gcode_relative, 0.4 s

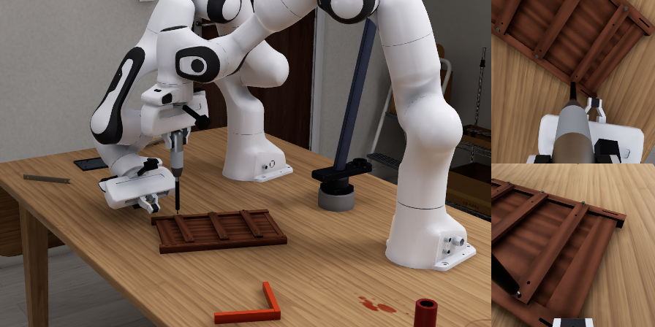R 491 -147 45, -7 85 -53, 100 9 0, 0. L 438 -116 222, -1 1 -100, 97 25 -1, 32. Camera 1359 1529 774, -54 -78 -31, -83 56 2

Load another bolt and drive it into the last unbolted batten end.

T2 G91 G1 X0.6 Y-1.1 Z-1.9 A0.0 B0.0 C0.0 S0.4
